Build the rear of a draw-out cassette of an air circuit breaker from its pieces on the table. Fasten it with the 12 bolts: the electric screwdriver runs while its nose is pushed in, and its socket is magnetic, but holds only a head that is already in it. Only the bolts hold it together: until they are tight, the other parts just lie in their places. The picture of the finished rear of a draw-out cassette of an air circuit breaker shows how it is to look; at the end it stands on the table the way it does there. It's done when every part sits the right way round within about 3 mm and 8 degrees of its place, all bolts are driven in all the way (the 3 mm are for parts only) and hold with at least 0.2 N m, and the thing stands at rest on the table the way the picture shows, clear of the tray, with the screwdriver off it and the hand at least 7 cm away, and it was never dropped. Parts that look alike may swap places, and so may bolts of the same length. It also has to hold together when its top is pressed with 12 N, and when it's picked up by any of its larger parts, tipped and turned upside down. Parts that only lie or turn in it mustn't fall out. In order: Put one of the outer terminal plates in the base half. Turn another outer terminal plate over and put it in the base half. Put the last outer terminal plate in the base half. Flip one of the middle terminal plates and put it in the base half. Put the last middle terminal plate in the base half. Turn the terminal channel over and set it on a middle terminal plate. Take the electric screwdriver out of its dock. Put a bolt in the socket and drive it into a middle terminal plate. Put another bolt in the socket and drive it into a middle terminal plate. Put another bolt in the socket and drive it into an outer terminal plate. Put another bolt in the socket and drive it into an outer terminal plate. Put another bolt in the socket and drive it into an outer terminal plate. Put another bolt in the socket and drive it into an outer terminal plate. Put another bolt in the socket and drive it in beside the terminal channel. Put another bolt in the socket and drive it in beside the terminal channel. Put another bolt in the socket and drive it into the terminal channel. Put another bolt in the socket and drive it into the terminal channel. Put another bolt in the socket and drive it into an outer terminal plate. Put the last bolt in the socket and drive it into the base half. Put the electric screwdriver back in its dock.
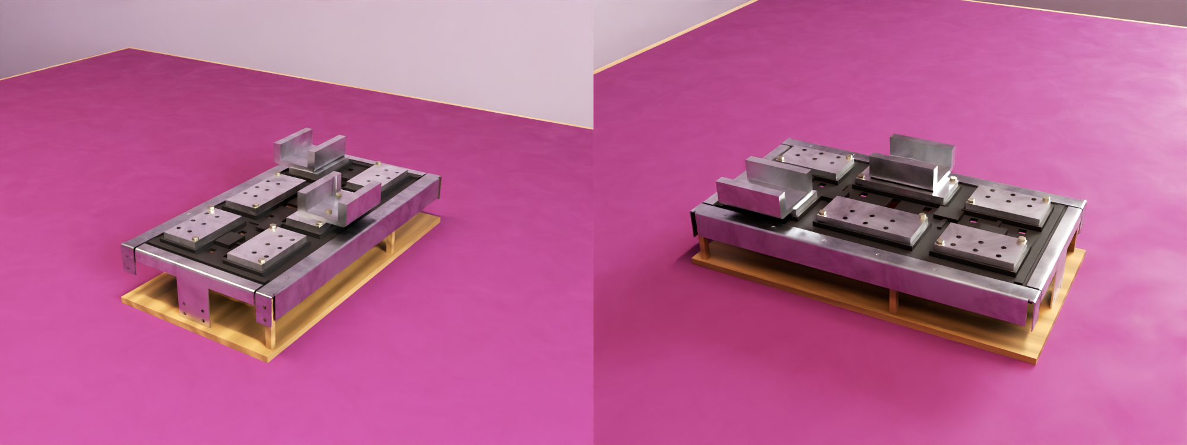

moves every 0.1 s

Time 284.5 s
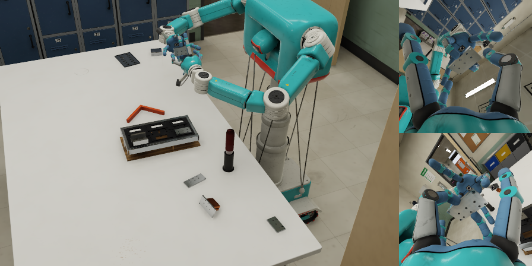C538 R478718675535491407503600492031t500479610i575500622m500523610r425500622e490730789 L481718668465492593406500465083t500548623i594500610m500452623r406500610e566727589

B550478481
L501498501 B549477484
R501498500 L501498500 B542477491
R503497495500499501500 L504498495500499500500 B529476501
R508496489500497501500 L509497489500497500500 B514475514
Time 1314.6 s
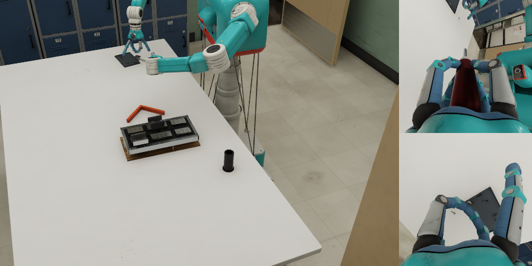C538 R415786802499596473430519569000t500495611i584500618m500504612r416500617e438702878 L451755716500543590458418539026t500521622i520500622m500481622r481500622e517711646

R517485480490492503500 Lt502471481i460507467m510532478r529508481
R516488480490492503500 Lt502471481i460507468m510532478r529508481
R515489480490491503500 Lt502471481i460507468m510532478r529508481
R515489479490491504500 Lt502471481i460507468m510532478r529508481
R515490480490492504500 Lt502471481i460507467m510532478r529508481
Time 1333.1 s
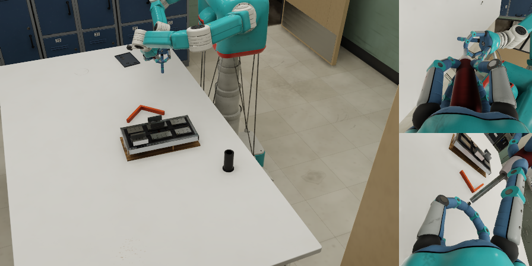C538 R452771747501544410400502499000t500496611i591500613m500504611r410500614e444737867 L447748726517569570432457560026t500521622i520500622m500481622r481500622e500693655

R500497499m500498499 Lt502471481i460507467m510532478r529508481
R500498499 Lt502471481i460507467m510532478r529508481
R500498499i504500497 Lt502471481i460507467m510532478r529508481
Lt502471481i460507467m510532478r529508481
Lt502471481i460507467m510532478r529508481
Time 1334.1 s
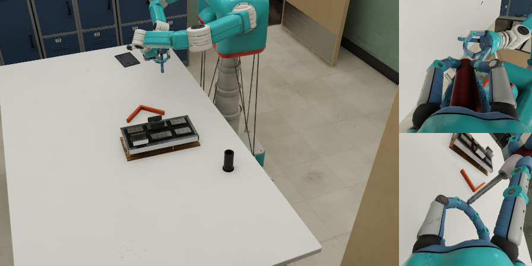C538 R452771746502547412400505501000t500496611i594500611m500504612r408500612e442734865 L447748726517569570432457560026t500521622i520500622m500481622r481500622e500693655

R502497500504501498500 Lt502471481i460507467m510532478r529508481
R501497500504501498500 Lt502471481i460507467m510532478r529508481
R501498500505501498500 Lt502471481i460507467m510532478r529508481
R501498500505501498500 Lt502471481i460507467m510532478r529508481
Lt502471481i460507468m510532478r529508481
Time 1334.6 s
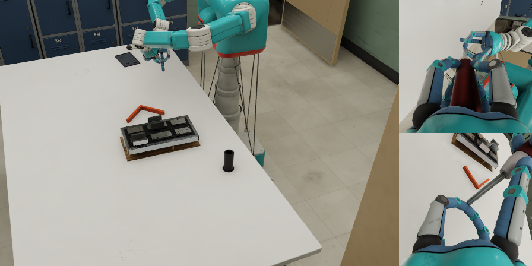C538 R452771746502555416400509503000t500496611i594500611m500504612r408500612e440731862 L447748725517569570432457560026t500521622i520500622m500481622r481500622e500693655

R502498500502500499500 Lt502471481i460507468m510532478r529508481
R502497500502500499500 Lt502471481i460507467m510532478r529508481
R501497500502500499500 Lt502471481i460507468m510532478r529508481
R501497501 Lt502471481i460507467m510532478r529508481
Lt502471481i460507467m510532478r529508481
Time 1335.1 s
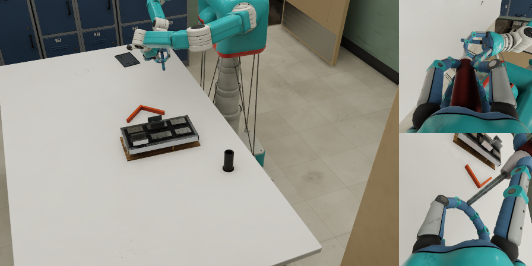C538 R452771746503557418401510503000t500496611i594500611m500504612r408500612e439729861 L447748725517569570432457560026t500521622i520500622m500481622r481500622e500693655

Lt502471481i460507467m510532478r529508481
R501497500 Lt502471481i460507467m510532478r529508481
Lt502471481i460507467m510532478r529508481
R501498499 Lt502471481i460507467m510532478r529508481
Lt502471481i460507467m510532478r529508481
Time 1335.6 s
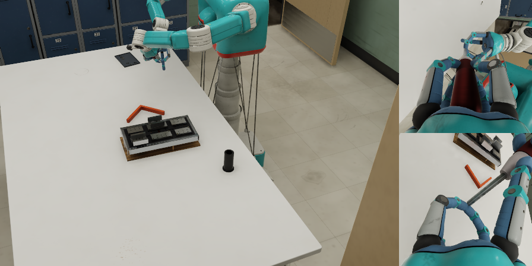C538 R452770746503557418401510503000t500496611i594500611m500504612r408500612e439729861 L447748726517569570432457559026t500521622i520500622m500481622r481500622e500693655

Lt502471481i460507468m510532478r529508481
Lt502471481i460507467m510532478r529508481
R501498501 Lt502471481i460507467m510532478r529508481
R501497501 Lt502471481i460507467m510532478r529508481
R501497501 Lt502471481i460507467m510532478r529508481
R501498502 Lt502471481i460507467m510532478r529508481
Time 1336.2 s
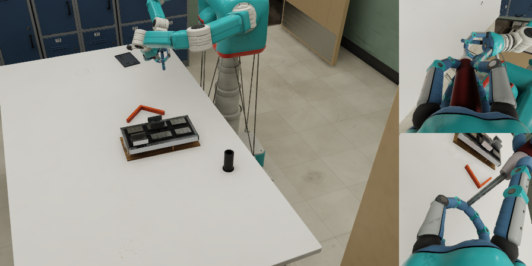C538 R452770746503557418401510503000t500496611i594500611m500504612r408500612e439729861 L447748726517569570432457559026t500521622i520500622m500481622r481500622e501693655

R501499502499500501500 Lt502471481i460507467m510532478r529508481
Lt502471481i460507467m510532478r529508481
R502500502 Lt502471481i460507467m510532478r529508481
R502500503499500500500 Lt502471481i460507467m510532478r529508481
R502501504 Lt502471481i460507467m510532478r529508481
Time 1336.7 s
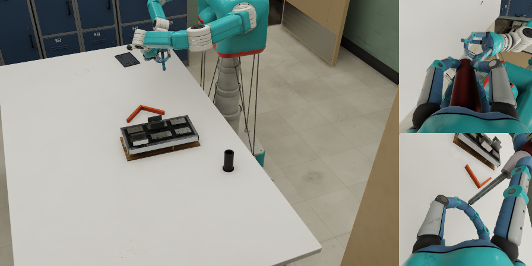C538 R453771747503556417401510503000t500495612i594500611m500504612r408500612e440730862 L447748726517569570432457559026t500521622i520500622m500481622r481500622e500693655

R502501504 Lt502471481i460507467m510532478r529508481
R502502504m500497498 Lt502471481i460507467m510532478r529508481
R502503505 Lt502471481i460507467m510532478r529508481
R503502504 Lt502471481i460507467m510532478r529508481
R502500501r498500498 Lt502471481i460507467m510532478r529508481
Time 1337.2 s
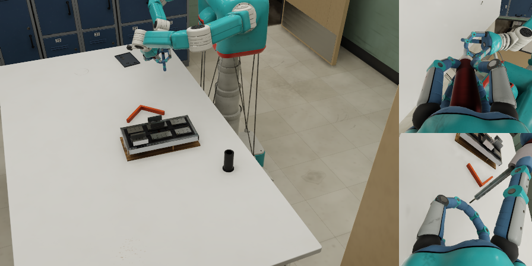C538 R453773749503556417401510503000t500496611i594500611m500504612r408500612e441732864 L447748726517569570432457559026t500521622i520500622m500481622r481500622e500693655

Lt502471481i460507467m510532478r529508481
Lt502471481i460507467m510532478r529508481
Lt502471481i460507467m510532478r529508481
Lt502471481i460507467m510532478r529508481
Lt502471481i460507467m510532478r529508481
Lt502471481i460507467m510532478r529508481
Lt502471481i460507467m510532478r529508481
Lt502471481i460507467m510532478r529508481
Lt502471481i460507467m510532478r529508481
Lt502471481i460507467m510532478r529508481
Lt502471481i460507467m510532478r529508481
Lt502471481i460507467m510532478r529508481
Lt502471481i460507467m510532478r529508481
Lt502471481i460507467m510532478r529508481
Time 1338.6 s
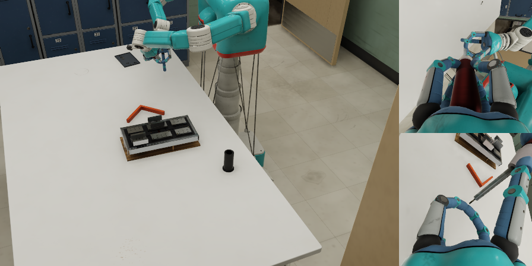C538 R453773749503556417401510503000t500496611i594500611m500504612r409500613e441732864 L447748726517569570432457560026t500521622i520500622m500481622r481500622e500693655

Lt502471481i460507467m510532478r529508481
Lt502471481i460507467m510532478r529508481
Lt502471481i460507467m510532478r529508481
Lt502471481i460507467m510532478r529508481
Lt502471481i460507467m510532478r529508481
Lt502471481i460507467m510532478r529508481
Lt502471481i460507467m510532478r529508481
Lt502471481i460507467m510532478r529508481
Lt502471481i460507467m510532478r529508481
Lt502471481i460507467m510532478r529508481
Lt502471481i460507467m510532478r529508481
Lt502471481i460507467m510532478r529508481
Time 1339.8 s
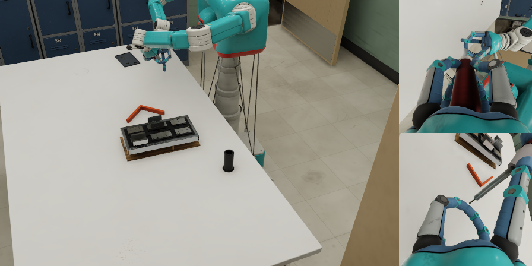C538 R453773749503556417401510503000t500496611i594500611m500504612r409500613e441732864 L447748726517569570432457560026t500521622i520500622m500481622r481500622e500693655

Lt502471481i460507467m510532478r529508481
Lt502471481i460507467m510532478r529508481
Lt502471481i460507467m510532478r529508481
Lt502471481i460507467m510532478r529508481
Lt502471481i460507467m510532478r529508481
Lt502471481i460507467m510532478r529508481
Lt502471481i460507467m510532478r529508481
Lt502471481i460507467m510532478r529508481
R501498501r497500497 Lt502471481i460507467m510532478r529508481
R501497502t500500499m500499499 L501496499t502471481i460507467m510532478r529508481
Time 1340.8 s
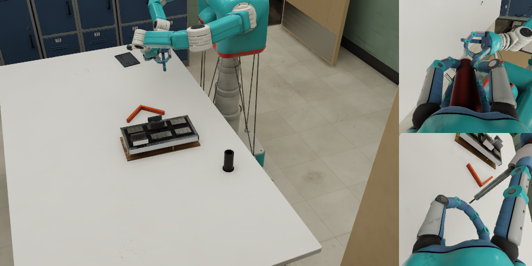C538 R453773749503556417401510503000t500496611i594500611m500504612r409500613e441732864 L447748725517569570432457560026t500521622i520500622m500481622r481500622e500693655

R501496504i501500499m500500499 L501494496t502471481i460507467m510532478r529508481
R499496509502503497500t500494500i502500498m500507500r494500494 L502493489498500501500t502471481i460507467m510532478r529508481
R496496515504506493500t500498500m500503500 L504493482496499501500t502471481i460507467m510532478r529508481
R494496523508511487500t500493500i503500497m500508500 L508493473493499501500t502471481i460507467m510532478r529508481
R491498528511516481500t500495500 L512495465491499501500t502471481i460507467m510532478r529508481e519484489
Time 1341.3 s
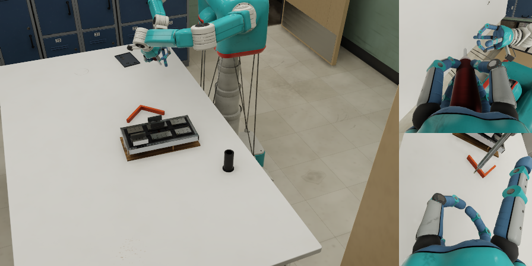C538 R451772757501563422404523517006t500490611i594500611m500509611r407500611e441729869 L449746715516575564432461562026t500521622i520500622m500481622r481500622e505690653

R488501533513522476500r497500497 L516497458488499502500t502471481i460507467m510532478r529508481
R486504536516526474500r497500497 L516498455487499502500t502471481i460507467m510532478r529508481
R486505537517528475500 L517500454487498502500t502471481i460507467m510532478r529508481
R485502536516529476500 L517498454487498502500t502471481i460507467m510532478r529508481
R485503536516531478500 L517498454486498502500t502471481i460507467m510532478r529508481
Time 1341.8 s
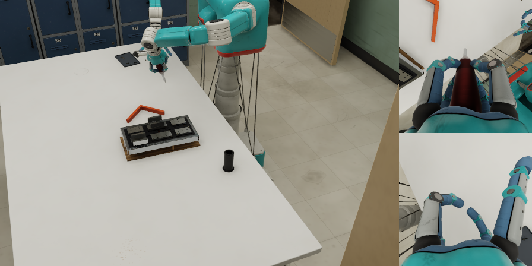C538 R443775777501582443445548568012t500487611i594500611m500513611r407500612e443723879 L458747690511589545431474568026t500521622i520500622m500481622r481500622e518683646

R485504535517533480500 L517498455486498503500t502471481i460507467m510532478r529508481
R485507535517534482500 L516498455486498503500t502471481i460507467m510532478r529508481
R484510535516535484500e499493508 L516498455487498502500t502471481i460507467m510532478r529508481
R484513535516536487500 L516498456487498502500t502471481i460507467m510532478r529508481e523492498
R484515536516537489500 L516499456486498503500t502471481i460507467m510532478r529508481
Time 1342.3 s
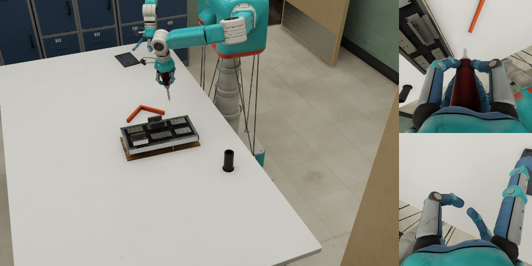C538 R434782797500596470515529594012t500487611i594500611m500513611r407500612e443720884 L466747664504598521429488570026t500521622i520500622m500481622r481500622e532679643

R484517536516538491500 L515498457487499503500t502471481i460507467m510532478r529508481
R485520536516538493500 L515501459488498503500t502471481i460507467m510532478r529508481
R486519532514534495500 L512504466489498503500t502471481i460507467m510532478r529508481
R489517527512529497500 L510508475492499502500t502471481i460507467m510532478r529508481
R493512520509521499500 L507511485495500501500t502471481i460507467m510532478r529508481
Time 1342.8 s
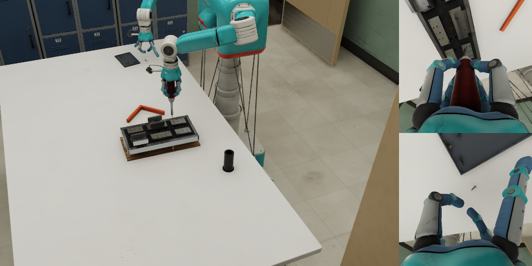C538 R427792815500600496571503570012t500487611i594500611m500513611r407500612e445722886 L472751645499600503428498569026t500521622i520500622m500481622r481500622e542678641

R496507513506513500500 L503513493t502471481i460507467m510532478r529508481
R498502507503507500500 L501511498499500500500t502471481i460507467m510532478r529508481
L501507500t502471481i460507467m510532478r529508481
Lt502471481i460507467m510532478r529508481
L501498501t502471481i460507467m510532478r529508481
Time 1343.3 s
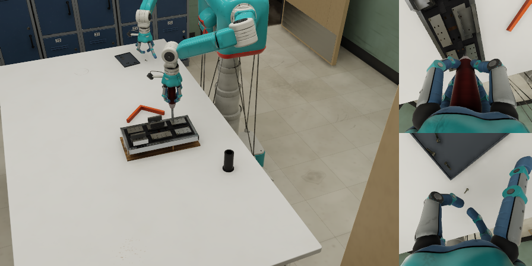C538 R426794818500600500577500563012t500487611i594500611m500513611r407500612e445723886 L472756644499600501428499569026t500521622i520500622m500481622r481500622e542680641

Lt502471481i460507467m510532478r529508481
Lt502471481i460507467m510532478r529508481
Lt502471481i460507467m510532478r529508481
Lt502471481i460507467m510532478r529508481
Lt502471481i460507467m510532478r529509481
Lt502471481i460507467m510532478r529509481
Lt502471481i460507467m510532478r529509481
Lt502471481i460507467m510532478r529509481
Lt502471481i460507467m510532478r529509481
Lt502471481i460507467m510532478r529509481
Lt502471481i460507467m510532478r529509481
Lt502471481i460507467m510532478r529509481
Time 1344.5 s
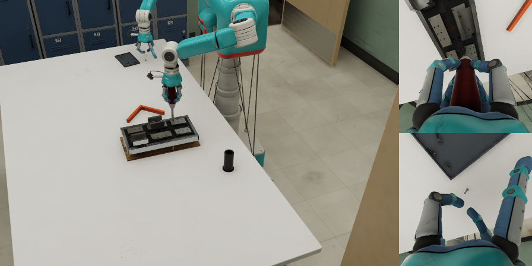C538 R426794818500600500577500563012t500487611i594500611m500513611r407500612e445723886 L472756644499600501428499569026t500521622i520500622m500481622r481500622e542680641

Lt502471481i460507467m510532478r529509481
Lt502471481i460507467m510532478r529509481
Lt502471481i460507467m510532478r529509481
Lt502471481i460507467m510532478r529509481
Lt502471481i460507467m510532478r529509481
Lt502471481i460507467m510532478r529509481
Lt502471481i460507467m510532478r529509481
Lt502471481i460507467m510532478r529509481
Lt502471481i460507467m510532478r529509481
Lt502471481i460507467m510532478r529509481
Lt502471481i460507467m510532478r529509481
Lt502471481i460507467m510532478r529509481
Lt502471480i460507467m510532478r529509481
Lt502471480i460507467m510532478r529509481
Lt502471481i460507467m510532478r529509481
Lt502471481i460507467m510532478r529509481
Lt502471481i460507467m510532478r529509481
Lt502471481i460507467m510532478r529509481
Lt502471480i460507467m510532478r529509481
Lt502471480i460507467m510532478r529509481
Lt502471481i460507467m510532478r529509481
Lt502471481i460507467m510532478r529509481
Lt502471481i460507467m510532478r529509481
Lt502471480i460507467m510532478r529509481
Lt502471480i460507467m510532478r529509481
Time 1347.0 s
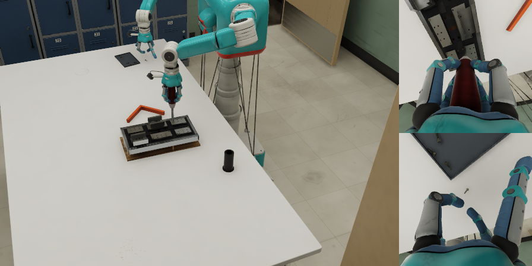C538 R426794818500600500577500563012t500487611i594500611m500513611r407500612e445723886 L472756644499600501428499569026t500521622i520500622m500481622r481500622e542680641

Lt502471481i460507467m510532478r529509481
Lt502471481i460507467m510532478r529509481
Lt502471481i460507467m510532478r529509481
Lt502471480i460507467m510532478r529509481
Lt502471480i460507467m510532478r529509481
Lt502471481i460507467m510532478r529509481
Lt502471481i460507467m510532478r529509481
Lt502471481i460507467m510532478r529509481
Lt502471480i460507467m510532478r529509481
Lt502471480i460507467m510532478r529509481
Lt502471481i460507467m510532478r529509481
Lt502471481i460507467m510532478r529509481
Lt502471481i460507467m510532478r529509481
Lt502471480i460507467m510532478r529509481
Lt502471480i460507467m510532478r529509481
Lt502471481i460507467m510532478r529509481
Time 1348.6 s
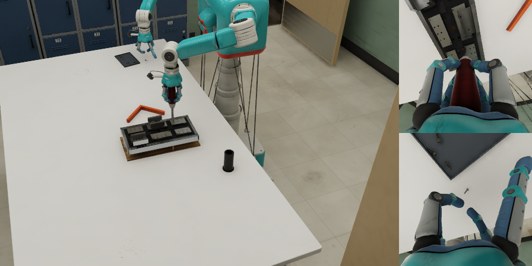C538 R426794818500600500577500563012t500487611i594500611m500513611r407500612e445723886 L472756644499600501428499569026t500521622i520500622m500481622r481500622e542680641

Lt502471481i460507467m510532478r529509481
Lt502471481i460507467m510532478r529509481
Lt502471480i460507467m510532478r529509481
Lt502471480i460507467m510532478r529509481
Lt502471480i460507467m510532478r529509481
Lt502471481i460507467m510532478r529509481
Lt502471481i460507467m510532478r529509481
Lt502471481i460507467m510532478r529509481
Lt502471480i460507467m510532478r529509481
L501498500t502471480i460507467m510532478r529509481
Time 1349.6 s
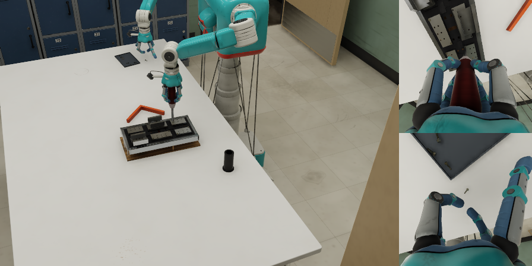C538 R426794818500600500577500563012t500487611i594500611m500513611r407500612e445723886 L472756644499600501428499569026t500521622i520500622m500481622r481500622e542680641

L501499500t502471480i460507467m510532478r529509481
L501500501t502471481i460507467m510532478r529509481
L501501501t502471481i460507467m510532478r529509481
L501501500t502471481i460507467m510532478r529509481
L501500500t502471480i460507467m510532478r529509481
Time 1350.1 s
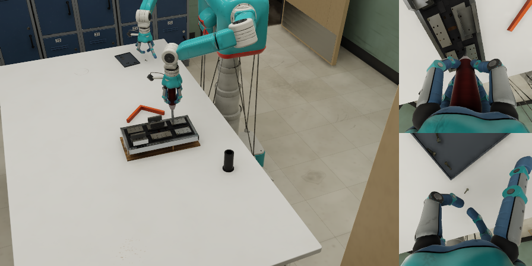C538 R426794818500600500577500563012t500487611i594500611m500513611r407500612e445723886 L472758644499600501428499569026t500521622i520500622m500481622r481500622e541681641

L501499501t502471480i460507467m510532478r529509481
L501500501t502471480i460507467m510532478r529509481
R500499500 L501502500t502471481i460507467m510532478r529509481
L501498500t502471481i460507467m510532478r529509481
R501498500 Lt502471481i460507467m510532478r529509481
Lt502471481i460507467m510532478r529509481
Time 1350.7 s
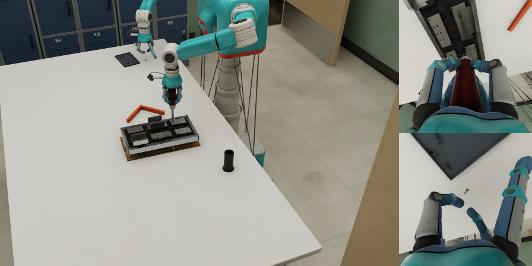C538 R426794818500600500577500563012t500487611i594500611m500513611r407500612e445723886 L472758644499600501428499569026t500521622i520500622m500481622r481500622e541681641

Lt502471481i460507467m510532478r529509481
Lt502471481i460507467m510532478r529509481
Lt502471481i460507467m510532478r529509481
Lt502471481i460507467m510532478r529509481
Lt502471481i460507467m510532478r529509481
Lt502471481i460507467m510532478r529509481
Lt502471481i460507467m510532478r529509481
Lt502471481i460507467m510532478r529509481
Lt502471481i460507467m510532478r529509481
Lt502471481i460507467m510532478r529509481
Lt502471481i460507467m510532478r529509481
Lt502471481i460507467m510532478r529509481
Lt502471481i460507467m510532478r529509481
Lt502471481i460507467m510532478r529509481
Lt502471481i460507467m510532478r529509481
Lt502471481i460507467m510532478r529509481
Lt502471481i460507467m510532478r529509481
Lt502471481i460507467m510532478r529509481
Lt502471481i460507467m510532478r529509481
Lt502471481i460507467m510532478r529509481
Lt502471481i460507467m510532478r529509481
Lt502471481i460507467m510532478r529509481
Lt502471481i460507467m510532478r529509481
Lt502471481i460507467m510532478r529509481
Lt502471481i460507467m510532478r529509481
Lt502471481i460507467m510532478r529509481
Lt502471481i460507467m510532478r529509481
Lt502471481i460507467m510532478r529509481
Lt502471481i460507467m510532478r529509481
Lt502471481i460507467m510532478r529509481
Lt502471481i460507467m510532478r529509481
Lt502471481i460507467m510532478r529509481
Lt502471481i460507467m510532478r529509481
Lt502471481i460507467m510532478r529509481
Lt502471481i460507467m510532478r529509481
Lt502471481i460507467m510532478r529509481
Lt502471481i460507467m510532478r529509481
Lt502471481i460507467m510532478r529509481
Lt502471481i460507467m510532478r529509481
Lt502471481i460507467m510532478r529509481
Lt502471481i460507467m510532478r529509481
Lt502471481i460507467m510532478r529509481
Lt502471481i460507467m510532478r529509481
Lt502471481i460507467m510532478r529509481
Lt502471481i460507467m510532478r529509481
Lt502471481i460507467m510532478r529509481
Lt502471481i460507467m510532478r529509481
Lt502471481i460507467m510532478r529509481
Lt502471481i460507467m510532478r529509481
Lt502471481i460507467m510532478r529509481
Lt502471481i460507467m510532478r529509481
Lt502471481i460507467m510532478r529509481
Lt502471481i460507467m510532478r529509481
Lt502471481i460507467m510532478r529509481
Lt502471481i460507467m510532478r529509481
Lt502471481i460507467m510532478r529509481
Lt502471481i460507467m510532478r529509481
Lt502471481i460507467m510532478r529509481
Lt502471481i460507467m510532478r529509481
Lt502471481i460507467m510532478r529509481
Lt502471481i460507467m510532478r529509481
Lt502471481i460507467m510532478r529509481
Lt502471481i460507467m510532478r529509481
Lt502471481i460507467m510532478r529509481
Lt502471481i460507467m510532478r529509481
Lt502471481i460507467m510532478r529509481
Lt502471481i460507467m510532478r529509481
L501497500t502471481i460507467m510532478r529509481
L501496500t502471481i460507467m510532478r529509481
L501495500t502471481i460507467m510532478r529509481
L500495501t502471481i460507467m510532478r529509481
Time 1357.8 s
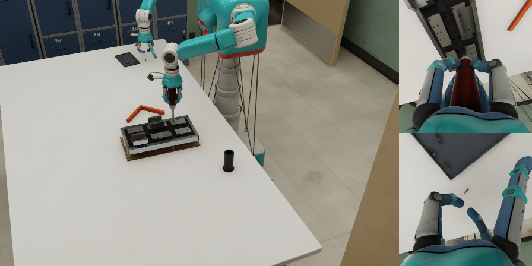C538 R426794818500600500577500563012t500487611i594500611m500513611r407500612e445723886 L472758644499600501428499569026t500521622i520500622m500481622r481500622e542680641

Lt502471481i460507467m510532478r529509481
Lt502471481i460507467m510532478r529509481
L500499500t502471481i460507467m510532478r529509481
L500500500t502471481i460507467m510532478r529509481
L501500500t502471481i460507467m510532478r529509481
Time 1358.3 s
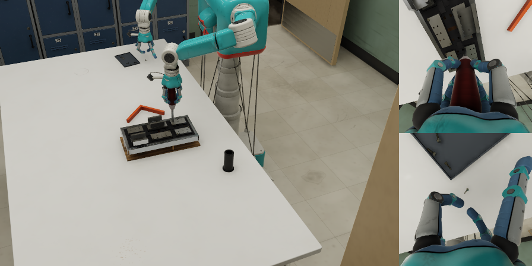C538 R426794818500600500577500563012t500487611i594500611m500513611r407500612e445723886 L472758644499600501428499569026t500521622i520500622m500481622r481500622e541681641

L501500501t502471481i460507467m510532478r529509481
L501502501t502471481i460507467m510532478r529509481
L501498500t502471481i460507467m510532478r529509481
Lt502471481i460507467m510532478r529509481
Lt502471481i460507467m510532478r529509481
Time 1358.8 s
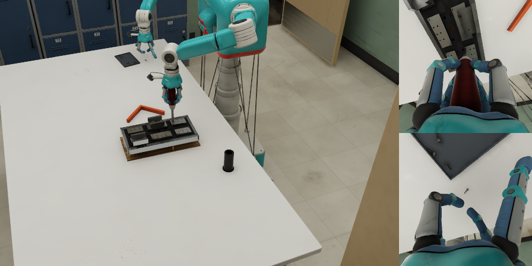C538 R426794818500600500577500563012t500487611i594500611m500513611r407500612e445723886 L472758644499600501428499569026t500521622i520500622m500481622r481500622e541681641

Lt502471481i460507467m510532478r529509481
Lt502471481i460507467m510532478r529509481
Lt502471481i460507467m510532478r529509481
Lt502471481i460507467m510532478r529509481
Lt502471481i460507467m510532478r529509481
Lt502471481i460507467m510532478r529509481
Lt502471481i460507467m510532478r529509481
Lt502471481i460507467m510532478r529509481
Lt502471481i460507467m510532478r529509481
Lt502471481i460507467m510532478r529509481
Lt502471481i460507467m510532478r529509481
Lt502471481i460507467m510532478r529509481
Lt502471481i460507467m510532478r529509481
Lt502471481i460507467m510532478r529509481
Lt502471481i460507467m510532478r529509481
Lt502471481i460507467m510532478r529509481
Lt502471481i460507467m510532478r529509481
Lt502471481i460507467m510532478r529509481
Lt502471481i460507467m510532478r529509481
Lt502471481i460507467m510532478r529509481
Lt502471481i460507467m510532478r529509481
Lt502471481i460507467m510532478r529509481
Lt502471481i460507467m510532478r529509481
Lt502471481i460507467m510532478r529509481
Lt502471481i460507467m510532478r529509481
Lt502471481i460507467m510532478r529509481
Lt502471481i460507467m510532478r529509481
Lt502471481i460507467m510532478r529509481
Lt502471480i460507467m510532478r529509481
Lt502471480i460507467m510532478r529509481
Lt502471481i460507467m510532478r529509481
Lt502471481i460507467m510532478r529509481
Lt502471481i460507467m510532478r529509481
Lt502471481i460507467m510532478r529509481
Lt502471481i460507467m510532478r529509481
Lt502471481i460507467m510532478r529509481
Lt502471481i460507467m510532478r529509481
Lt502471480i460507467m510532478r529509481
Lt502471480i460507467m510532478r529509481
Lt502471481i460507467m510532478r529509481
Lt502471481i460507467m510532478r529509481
Lt502471481i460507467m510532478r529509481
Lt502471481i460507467m510532478r529509481
Lt502471481i460507467m510532478r529509481
Lt502471481i460507467m510532478r529509481
Lt502471481i460507467m510532478r529509481
Lt502471480i460507467m510532478r529509481
Lt502471480i460507467m510532478r529509481
Lt502471481i460507467m510532478r529509481
Lt502471481i460507467m510532478r529509481
Lt502471481i460507467m510532478r529509481
Lt502471481i460507467m510532478r529509481
Lt502471481i460507467m510532478r529509481
Lt502471481i460507467m510532478r529509481
Lt502471481i460507467m510532478r529509481
Lt502471480i460507467m510532478r529509481
Lt502471480i460507467m510532478r529509481
Lt502471481i460507467m510532478r529509481
Lt502471481i460507467m510532478r529509481
Lt502471481i460507467m510532478r529509481
Lt502471481i460507467m510532478r529509481
Lt502471481i460507467m510532478r529509481
Lt502471481i460507467m510532478r529509481
Lt502471481i460507467m510532478r529509481
Lt502471480i460507467m510532478r529509481
Lt502471480i460507467m510532478r529509481
L500497501t502471481i460507467m510532478r529509481
L500496501t502471481i460507467m510532478r529509481
Lt502471481i460507467m510532478r529509481
L500495500t502471481i460507467m510532478r529509481
L500496500t502471481i460507467m510532478r529509481
L500498501t502471481i460507467m510532478r529509481
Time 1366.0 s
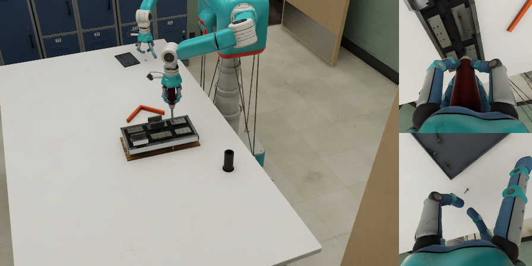C538 R426794818500600500577500563012t500487611i594500611m500513611r407500612e445723886 L472757644499600501428499569026t500521622i520500622m500481622r481500622e541681641

L501500501t502471481i460507467m510532478r529509481
L501500501t502471481i460507467m510532478r529509481
L501500500t502471481i460507467m510532478r529509481
L501501500t502471481i460507467m510532478r529509481
L501498500t502471481i460507468m510532479r529509482
Lt502471481i460507468m510532479r529509482
Lt502471481i460507467m510532478r529509481
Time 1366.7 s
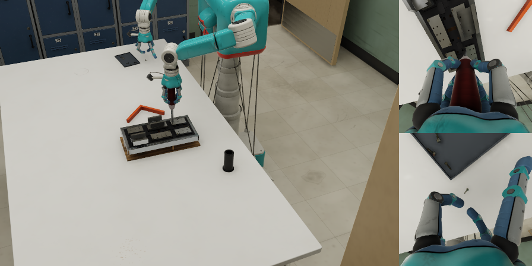C538 R426794818500600500577500563012t500487611i594500611m500513611r407500612e445723886 L472758644499600501428499569026t500521622i520500622m500481622r481500622e541681641

Lt502471481i460507467m510532478r529509481
Lt502471481i460507467m510532478r529509481
Lt502471481i460507467m510531478r529509481
Lt502471481i460507467m510531478r529509481
Lt502471481i460507467m510531478r529509481
Lt502471481i460507468m510531479r529509482
Lt502471481i460507468m510531479r529509482
Lt502471480i460507467m510531478r529509481
Lt502471481i460507467m510531478r529509481
Lt502471481i460507467m510531478r529509481
Lt502471481i460507468m510531479r529509482
Lt502471481i460507468m510531479r529509482
Lt502471481i460507468m510531479r529509482
Lt502471480i460507467m510531478r529509481
Lt502471480i460507467m510531478r529509481
Lt502471481i460507468m510531479r529509482
Lt502471481i460507468m510531479r529509482
Lt502471481i460507468m510531479r529509482
Lt502471480i460507467m510531478r529509481
Lt502471480i460507467m510531478r529509481
Lt502471481i460507468m510531479r529509482
Lt502471481i460507468m510531479r529509482
Lt502471481i460507468m510531479r529509482
Lt502471480i460507467m510531478r529509481
Lt502471480i460507467m510531478r529509481
Lt502471481i460507467m510531479r529509481
Lt502471481i460507467m510531479r529509481
Lt502471481i460507468m510531479r529509482
Lt502471481i460507468m510531479r529509482
Lt502471481i460507468m510531479r529509482
Lt502471481i460507467m510531479r529509481
Lt502471481i460507467m510531479r529509481
Lt502471481i460507467m510531479r529509481
Lt502471481i460507468m510531479r529509482
Lt502471481i460507468m510531479r529509482
Lt502471481i460507467m510531479r529509481
Lt502471481i460507467m510531479r529509481
Lt502471481i460507467m510531479r529509481
Lt502471481i460507467m510531479r529509481
Lt502471481i460507467m510531479r529509481
Lt502471481i460507467m510531479r529509481
Lt502471481i460507467m510531479r529509481
Lt502471481i460507467m510531479r529509481
Lt502471481i460507467m510531479r529509481
Lt502471481i460507467m510531479r529509481
Lt502471481i460507467m510531479r529509481
Lt502471481i460507467m510531479r529509481
Lt502471481i460507467m510531479r529509481
Lt502471481i460507467m510531479r529509481
Lt502471481i460507467m510531479r529509481
Lt502471481i460507467m510531479r529509481
Lt502471481i460507467m510531479r529509481
Lt502471481i460507467m510531479r529509481
Lt502471481i460507467m510531479r529509481
Lt502471481i460507467m510531479r529509481
Lt502471481i460507467m510531479r529509481
Lt502471481i460507467m510531479r529509481
Lt502471481i460507467m510531479r529509481
Lt502471481i460507467m510531479r529509481
Lt502471481i460507467m510531479r529509481
Lt502471481i460507467m510531479r529509481
Lt502471481i460507467m510531479r529509481
Lt502471481i460507467m510531479r529509481
Lt502471481i460507467m510531479r529509481
Lt502471481i460507467m510531479r529509481
Lt502471481i460507467m510531479r529509481
Lt502471481i460507467m510531479r529509481
L500497500t502471481i460507467m510531479r529509481
L500496500t502471481i460507467m510531479r529509481
L501495500t502471481i460507467m510531479r529509481
Lt502471481i460507467m510531479r529509481
L501497500t502471481i460507467m510531479r529509481
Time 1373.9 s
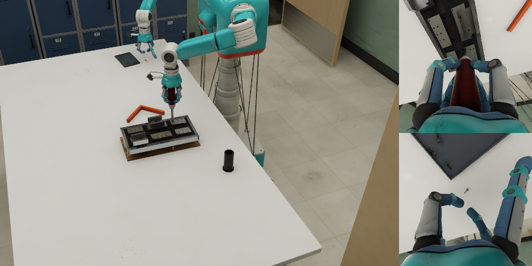C538 R426794818500600500577500563012t500487611i594500611m500513611r407500612e445723886 L472757644499600501428499569026t500521622i520500622m500481622r481500622e541681641

L501499500t502471481i460507467m510531479r529509481
L501500500t502471481i460507467m510531479r529509481
L501500501t502471481i460507467m510531479r529509481
L501500500t502471481i460507467m510531479r529509481
L501500500t502471481i460507467m510531479r529509481
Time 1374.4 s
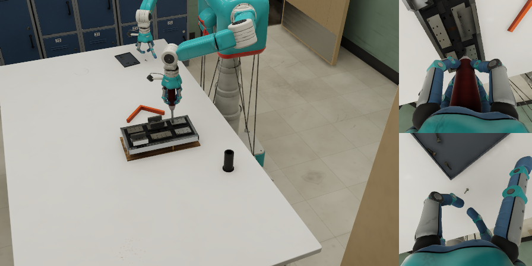C538 R426794818500600500577500563012t500487611i594500611m500513611r407500612e445723886 L472759644499600501428499569026t500521622i520500622m500481622r481500622e541681641

L501500500t502471481i460507467m510531479r529509481
L501500501t502471481i460507467m510531479r529509481
L501501501t502471481i460507467m510531479r529509481
L501501500t502471481i460507467m510531479r529509481
L501500500t502471481i460507467m510531479r529509481
L501498500t502471481i460507467m510531479r529509481
Lt502471481i460507467m510531479r529509481
Lt502471481i460507467m510531479r529509481
